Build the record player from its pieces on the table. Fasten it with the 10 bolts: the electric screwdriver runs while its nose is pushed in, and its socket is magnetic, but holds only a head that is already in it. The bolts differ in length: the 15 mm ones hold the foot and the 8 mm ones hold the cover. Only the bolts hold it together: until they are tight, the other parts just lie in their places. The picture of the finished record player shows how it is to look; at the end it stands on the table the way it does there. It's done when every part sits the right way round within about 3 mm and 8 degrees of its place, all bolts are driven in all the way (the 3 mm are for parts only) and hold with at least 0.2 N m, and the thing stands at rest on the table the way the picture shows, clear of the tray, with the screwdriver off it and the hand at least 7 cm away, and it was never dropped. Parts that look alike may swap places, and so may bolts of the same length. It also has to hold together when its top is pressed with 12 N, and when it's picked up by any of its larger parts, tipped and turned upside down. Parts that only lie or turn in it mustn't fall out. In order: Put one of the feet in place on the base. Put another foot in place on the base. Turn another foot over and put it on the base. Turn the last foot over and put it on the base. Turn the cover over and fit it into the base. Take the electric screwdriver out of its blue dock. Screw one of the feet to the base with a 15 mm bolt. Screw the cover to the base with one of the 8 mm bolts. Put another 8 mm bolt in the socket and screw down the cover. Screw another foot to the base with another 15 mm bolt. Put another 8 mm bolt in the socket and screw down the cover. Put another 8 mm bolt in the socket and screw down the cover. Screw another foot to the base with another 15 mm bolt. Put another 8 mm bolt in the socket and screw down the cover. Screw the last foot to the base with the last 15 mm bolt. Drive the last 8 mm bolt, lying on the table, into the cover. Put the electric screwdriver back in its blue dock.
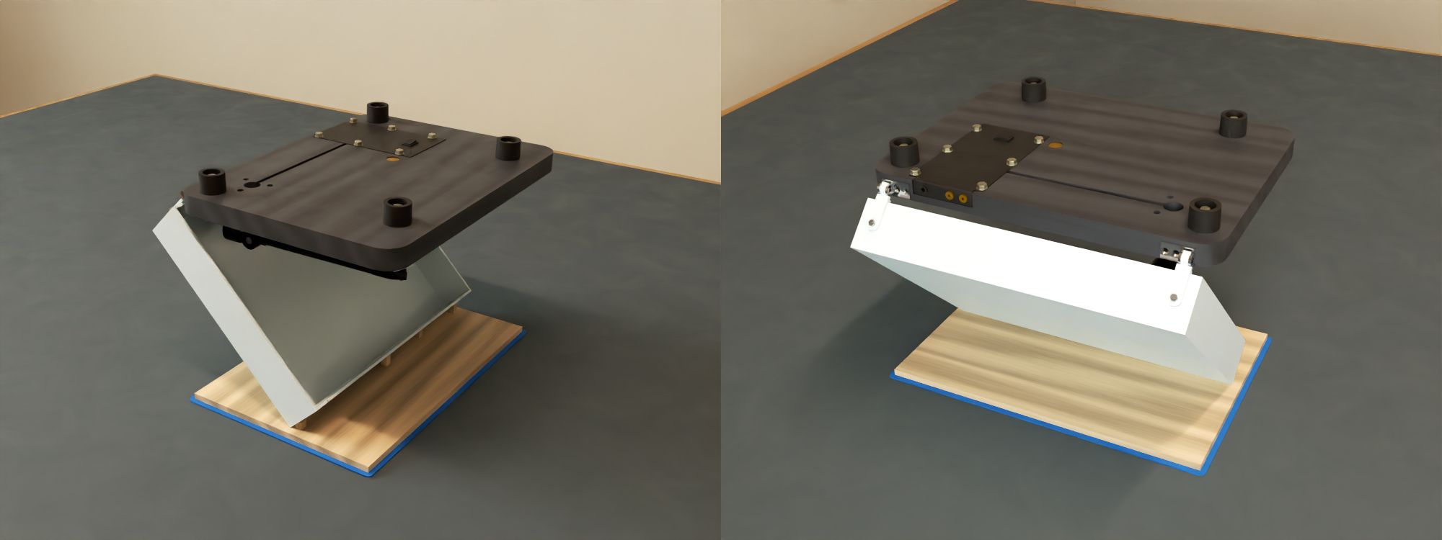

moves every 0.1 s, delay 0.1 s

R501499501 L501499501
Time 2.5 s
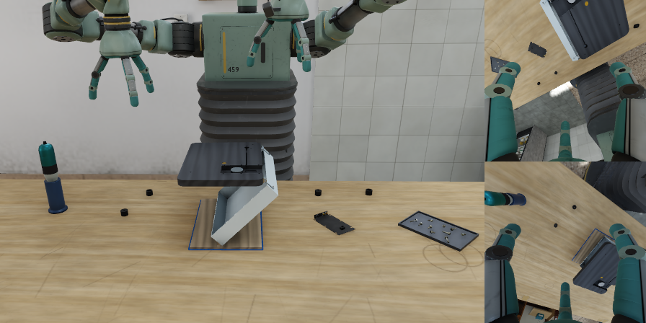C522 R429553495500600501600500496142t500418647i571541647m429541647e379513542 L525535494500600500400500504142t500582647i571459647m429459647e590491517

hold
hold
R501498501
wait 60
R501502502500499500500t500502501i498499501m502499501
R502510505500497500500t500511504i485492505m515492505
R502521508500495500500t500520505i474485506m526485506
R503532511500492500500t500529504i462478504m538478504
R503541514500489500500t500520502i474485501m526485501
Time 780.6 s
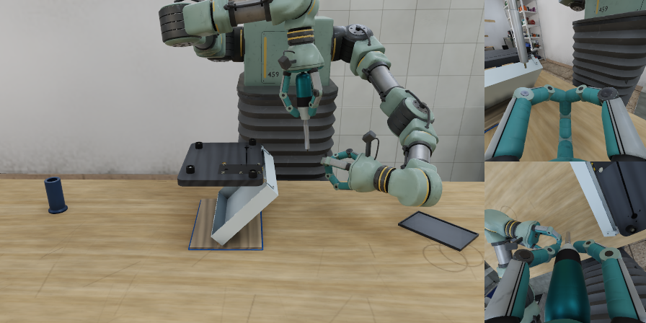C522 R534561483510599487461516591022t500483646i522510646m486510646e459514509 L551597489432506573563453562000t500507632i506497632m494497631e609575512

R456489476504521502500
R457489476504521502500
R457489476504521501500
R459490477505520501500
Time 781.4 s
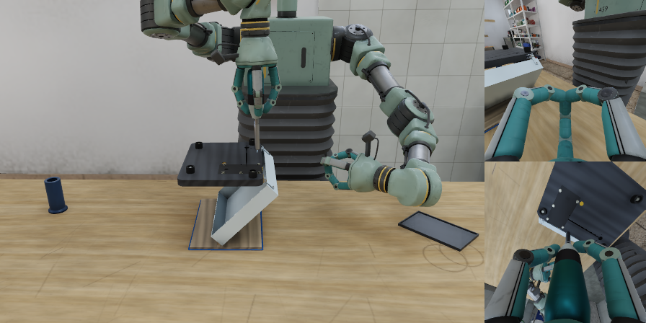C522 R506556466503600496508504600022t500483646i522510646m486510646e450509513 L551597489432506573563453562000t500507632i506497632m494497631e609575512

R483503492
R488507495501504500500
R493511498
R497509500
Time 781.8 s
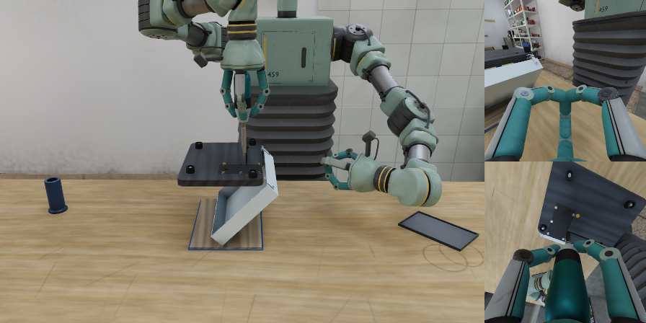C522 R500558463502600497518502598022t500483646i522510646m486510646e449511514 L551597489432506573563453562000t500507632i506497632m494497631e609575512

R500505501
hold
hold
hold
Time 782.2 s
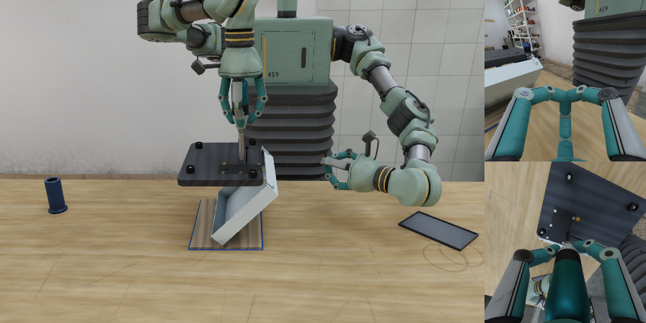C522 R500560462502600497518502598022t500483646i522510646m486510646e448512513 L551597489432506573563453562000t500507632i506497632m494497631e609575512

hold
hold
hold
hold
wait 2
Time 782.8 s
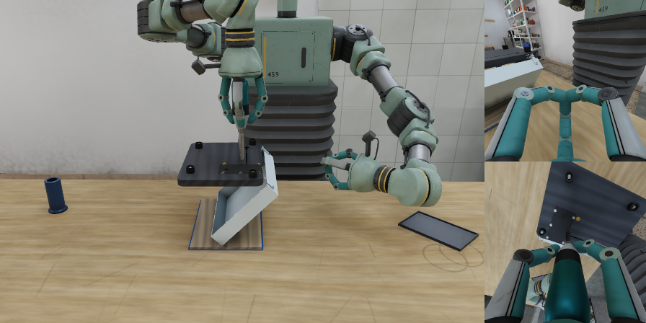C522 R500560462502600497518502598022t500483646i522510646m486510646e448512513 L551597489432506573563453562000t500507632i506497632m494497631e609575512

hold
hold
hold
Rt500525485
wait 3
R500499501
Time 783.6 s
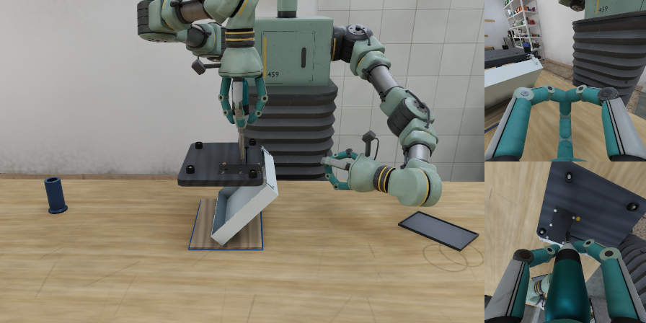C522 R500560462502600497518502598022t500483646i522510646m486509646e448512513 L551597489432506573563453562000t500507632i506497632m494497631e609575512

R499501501
R499502501
R499502501500501501500
R500501501
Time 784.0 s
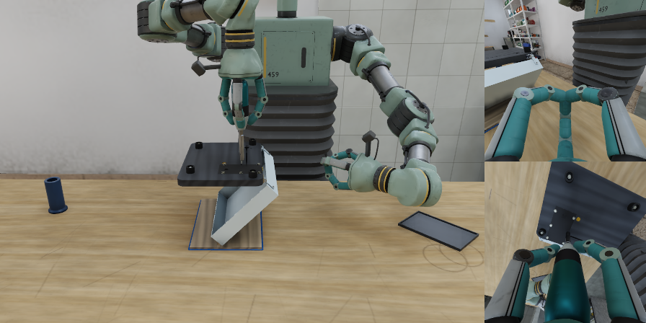C522 R500561462502600497518502598022t500483646i522510646m486509646e448513513 L551597489432506573563453562000t500507632i506497632m494497631e609575512

R500501501
hold
hold
hold
Rm530484477
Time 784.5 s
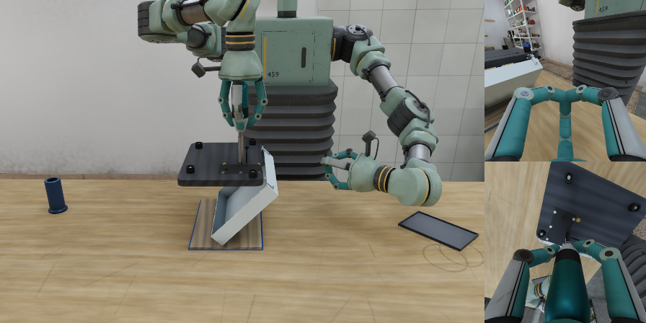C522 R500562462501600497519502598022t500483646i522510646m486510646e449513513 L551597489432506573563453562000t500507632i506497632m494497631e609575512

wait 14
Rm530485477
hold
R500499502
R500497502
R500496502
R501496502
hold
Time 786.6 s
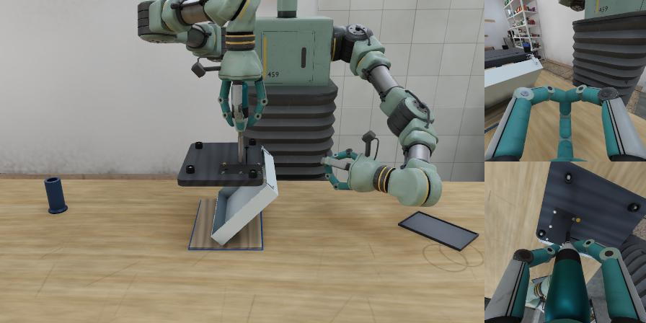C522 R500562462501600498519502598023t500483646i522510646m486510646e449512513 L551597488432506573563453562000t500507632i506497632m494497631e609575512

Rm529484477
R500498502
hold
R500499502
hold
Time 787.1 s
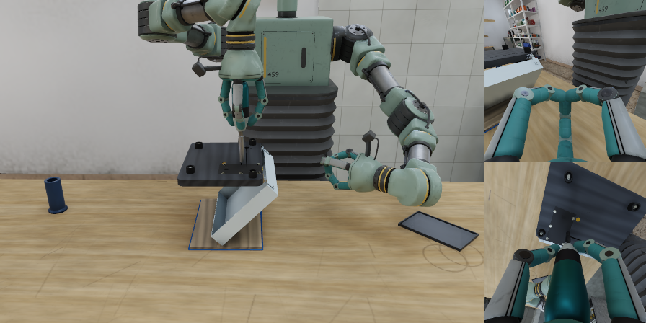C522 R500562462501600498519502598023t500483646i522510646m486510646e449513513 L551597489432506573563453562000t500507632i506497632m494497631e609575512

hold
R501498502
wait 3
R500499501
hold
R499499501
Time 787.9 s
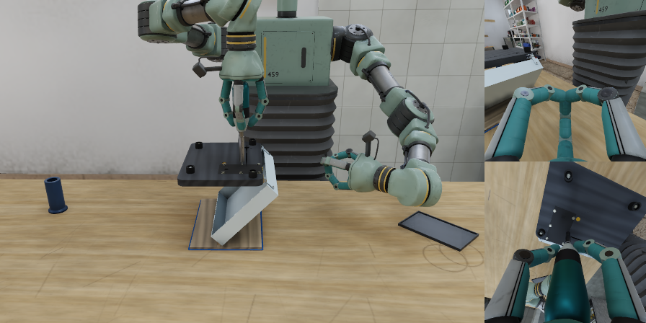C522 R500562462501600498519502598023t500483646i522510646m486510646e449513513 L551597489432506573563453562000t500507632i506497632m494497631e609575512

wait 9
R500498502
R500499502
hold
R500500501
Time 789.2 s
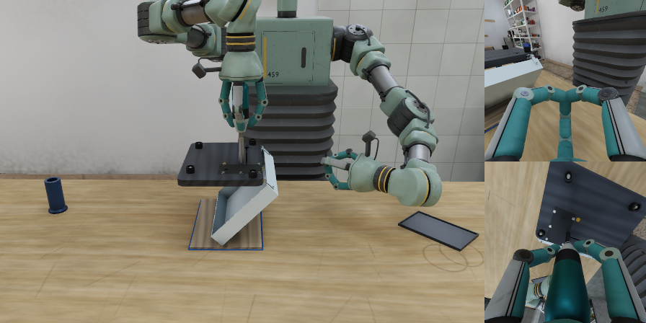C522 R500562462501600498519502598023t500483646i522510646m486510646e448513513 L551597489432506573563453562000t500507632i506497632m494497631e609575512

hold
hold
R500498501
R501498501
R501498502
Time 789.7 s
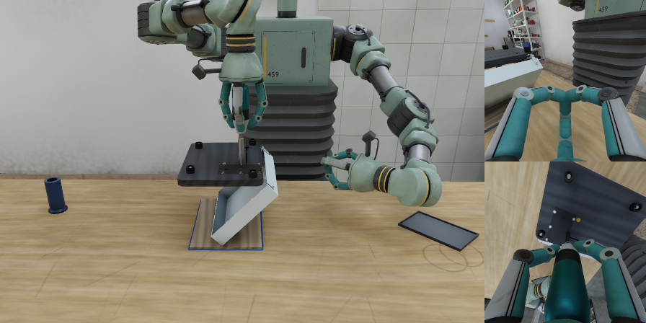C522 R500563462501600498519502598022t500483646i522510646m486510646e449513513 L551597489432506573563453562000t500507632i506497632m494497631e609575512

R501498503
R500498503
R499498503t501525484
R498498502t501525484i465482475
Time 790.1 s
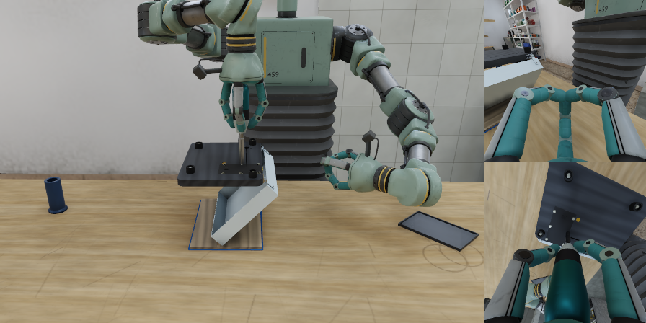C522 R500563463501600497519502598022t500483646i522510646m486510646e448513513 L551597489432506573563453562000t500507632i506497632m494497631e609575512

R498498501t501525484
hold
R500499500
Rt501525485
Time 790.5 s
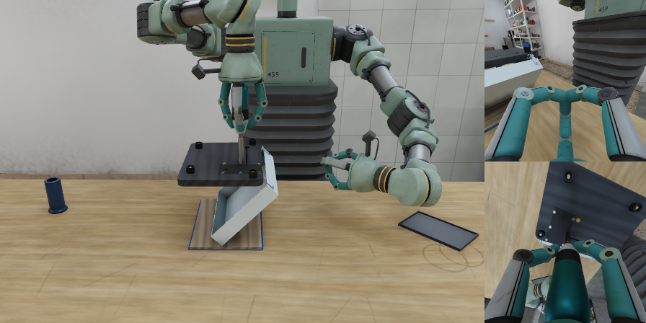C522 R500563462501600497519502598022t500483646i522511646m486510646e448513513 L551597489432506573563453562000t500507632i506497632m494497631e609575512

Rt501525485
R500499502t501525485
Rt501525485m530485477
Rt501525485
Rt501525485
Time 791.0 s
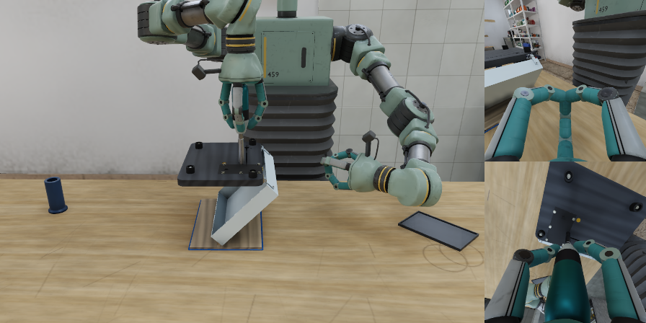C522 R500563462501600497519502598022t500483646i522511646m486510646e448513513 L551597489432506573563453562000t500507632i506497632m494497631e609575512

Rt501525485
Rt501525485
Rt501525485
Rt501525485
Rt501525485
Rt501525485
Rt501525485
Rt501525485i466481475
Rt501525485
Rt501525485
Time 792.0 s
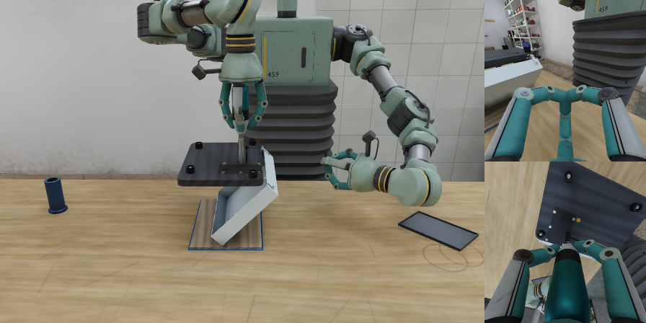C522 R500563462501600497519502598022t500483646i522510646m486510646e448513513 L551597489432506573563453562000t500507632i506497632m494497631e609575512

Rt501525485
Rt501525485
Rt501525485
Rt501525485
Rt501525485
Rt501525485
R500501502t501525485
R500502502t501525485
R500504501t501525485
R499504501t501525485m529485478
R499505501t501525485
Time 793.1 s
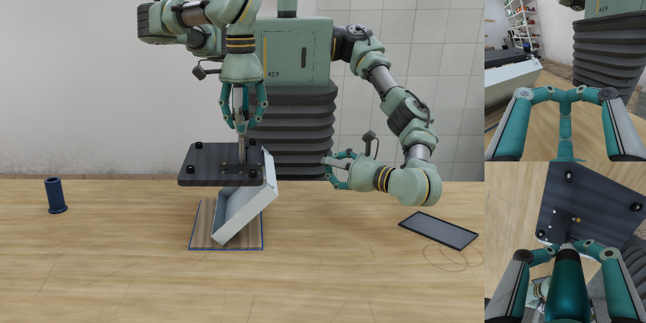C522 R500563462501600497519503598022t500483646i522510646m486510646e448514513 L551597489432506573563453562000t500507632i506497632m494497631e609575512

Rt501525485
Rt501525485
R499503502500500500500t501525485
Rt501525485
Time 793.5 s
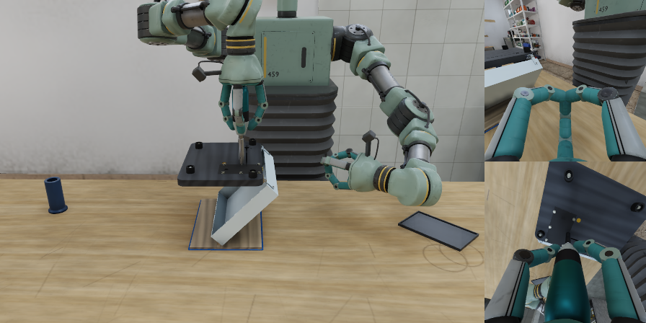C522 R500564462501600497519502598022t500483646i522510646m486510646e448514513 L551597489432506573563453562000t500507632i506497632m494497631e609575512

R499503501t501525485i465482475
Rt501525485
R500504500t501525485
R500504501t501525485
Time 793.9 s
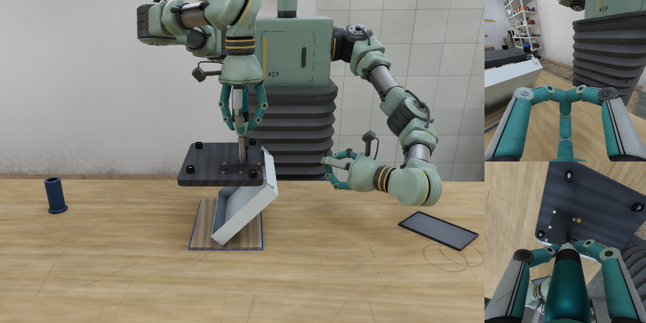C522 R500564462502600497519503598022t500483646i522510646m486510646e448514513 L551597489432506573563453562000t500507632i506497632m494497631e609575512

R500505501t501525485
R500505502t501525485
R500505502t501525485
R499506502t501525485
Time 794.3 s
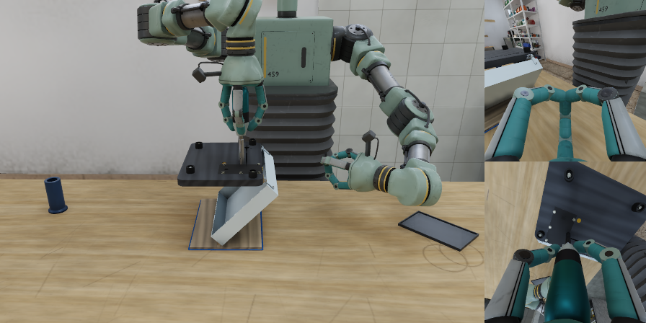C522 R500564462501600497519503598022t500483646i522510646m486510646e448515513 L551597489432506573563453562000t500507632i506497632m494497631e609575512

Rt501525485
R499507501t501525485
Rt501525485
R500508501t501525485
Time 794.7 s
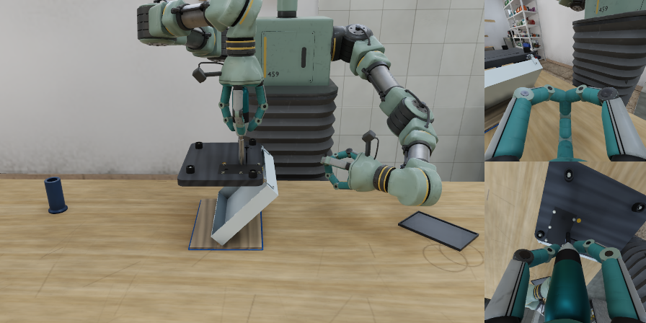C522 R500564462501600497519503598022t500483646i522510646m486510646e448515513 L551597489432506573563453562000t500507632i506497632m494497631e609575512

Rt501525485e501511497
R499509501t501524485
Rt501525485
R499509501t501525485
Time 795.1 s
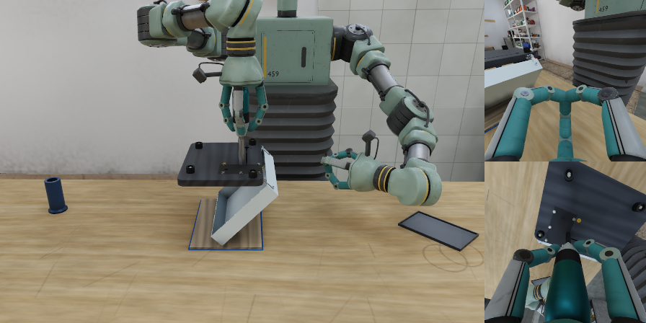C522 R500565462501600497519503598022t500483646i522510646m486510646e448516512 L551597489432506573563453562000t500507632i506497632m494497631e609575512

R499510501t500525484i466483477m528482477
hold
hold
hold
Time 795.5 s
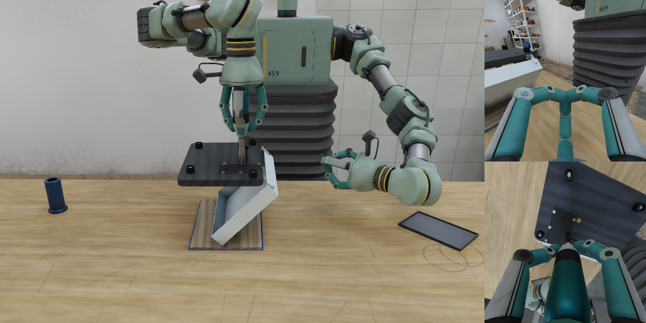C522 R500565463501600497519503598022t500483646i522509646m487510646e448516512 L551597489432506573563453562000t500507632i506497632m494497631e609575512

R498510501
hold
hold
hold
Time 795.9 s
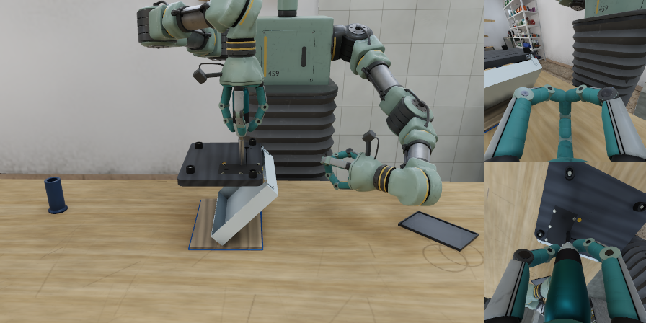C522 R500565463502600497519503598022t500483646i523509646m488510645e448516512 L551597489432506573563453562000t500507632i506497632m494497631e609575512

hold
hold
hold
hold
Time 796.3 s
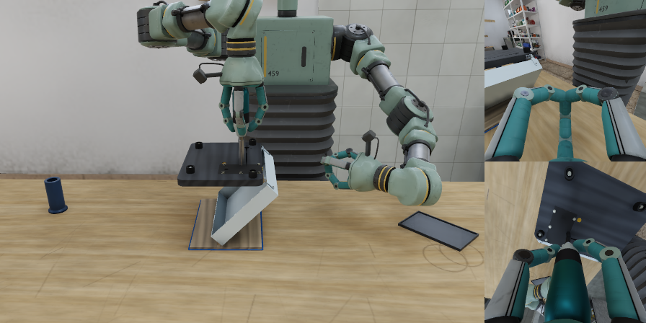C522 R500565463502600497519503598022t500483646i523509646m488510645e448516512 L551597489432506573563453562000t500507632i506497632m494497631e609575512

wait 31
R499506501
R499501501
R499495501
R499489501
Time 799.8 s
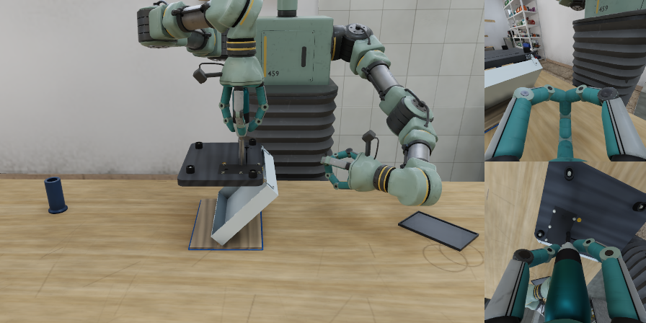C522 R500565462501600497519503598022t500483646i523509646m488510645e448516512 L551597489432506573563453562000t500507632i506497632m494497631e609575512

R497481502
R495473503
R482472507499503500500i465482477m528482477
R466485511499508500500
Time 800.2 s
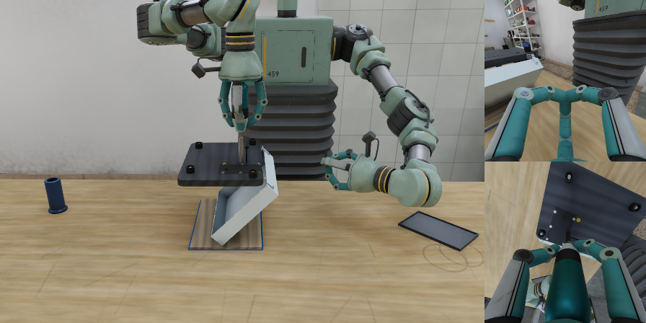C522 R499559462502600497519502598022t500483646i523510646m487510646e447511514 L551597488432506573563453562000t500507632i506497632m494497631e609575512

R449498514500513500500
R440504514500515500500
R437507515500516500500
R436507516500515500500
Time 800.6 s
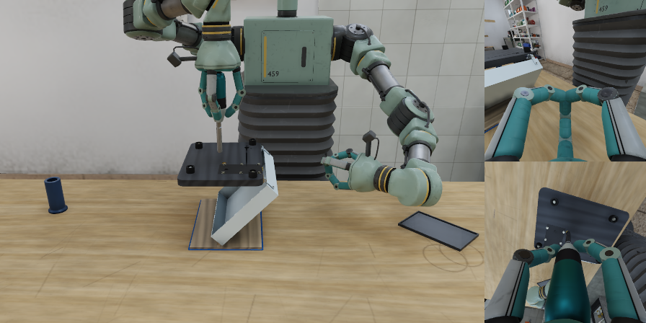C522 R479558467501600496535503594022t500483646i523510647m487510646e432512521 L551597488432506573563453562000t500507632i506497632m494497631e609575512

R437508516500515500500m528483477
R437507516501515500500
R437508516501516500500
R438508516500516501500
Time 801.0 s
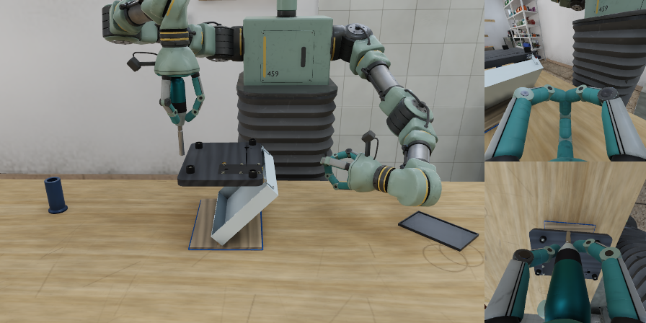C522 R460561471501600497550502587022t500483646i523510647m487510645e418516532 L551597489432506573563453562000t500507632i506497632m494497631e609575512

R438508516500515501500i466482477
R438508516500515501500
R438507516500515500500
R438507515500516500500
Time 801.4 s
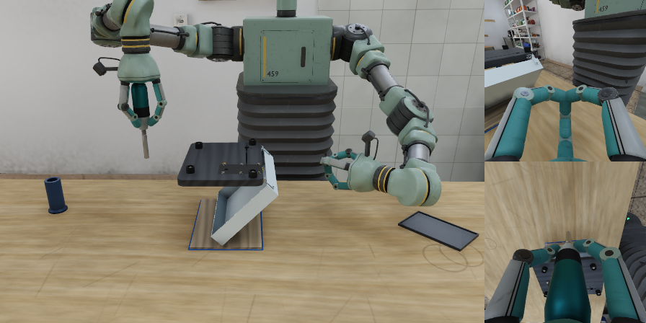C522 R438565476500600497565502576022t500483646i523510647m487510645e408519543 L551597489432506573563453562000t500507632i506497632m494497631e609575512

R438507515500515500500
R439507515500515501500m528483477
R439507516500515501500
R438508516500516501500
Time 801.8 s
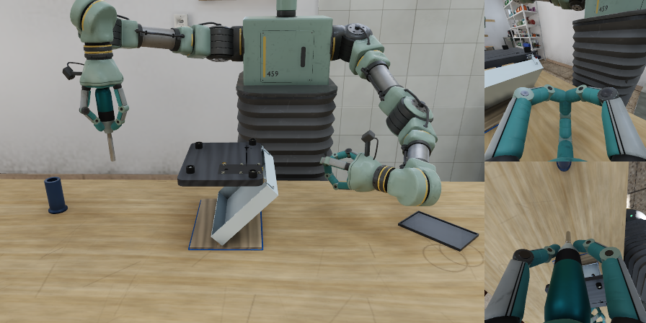C522 R416568481500600497578502563022t500483646i523510647m487510645e401521553 L551597489432506573563453562000t500507632i506497632m494497631e609575512

R438507516500516500500
R438507516500515500500
R441507516500515500500
R446508515500515501500i466481477m529483477
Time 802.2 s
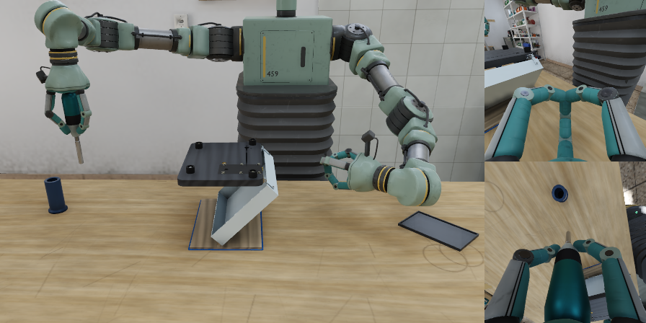C522 R394572486500600497588502547022t500484646i523510647m487510645e398524559 L551597489432506573563453562000t500507632i506497632m494497631e609575512

R455509512500513501500
R466509509500509501500
R478511506500505501500
R488514504500503501500
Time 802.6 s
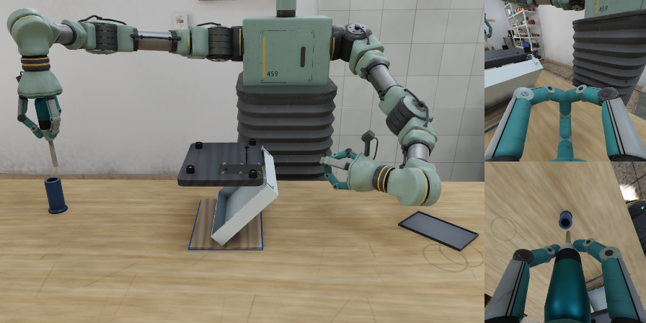C522 R377576490499600497594502534022t500483646i523509647m488510645e398526559 L551597489432506573563453562000t500507632i506497632m494497631e609575512

R496518503
R499523502
R501529502
R501535502
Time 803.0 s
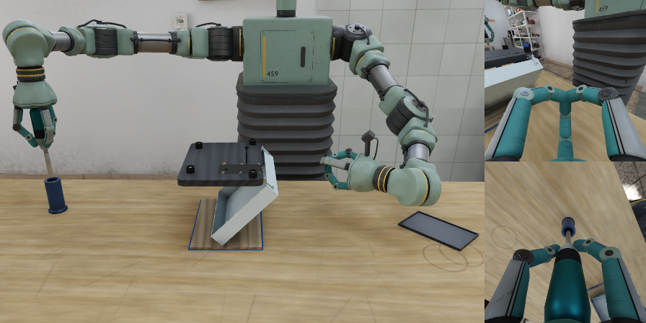C522 R376584490498600497595503533022t500483646i523509647m488510645e397529560 L551597489432506573563453562000t500507632i506497632m494497631e609575512

R501535502
R501531502
R501520501499500500500
hold
